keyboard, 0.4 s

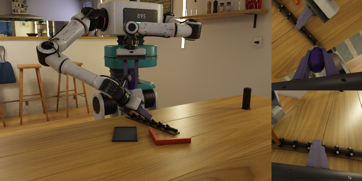R 55 341 1073, 61 60 52, 66 -1 -76, 0. L -21 212 1153, 1 100 0, -99 1 -11, 32. Base. Camera 379, 0 20 98, 100 0 0

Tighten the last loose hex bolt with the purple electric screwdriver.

L> f1 x32
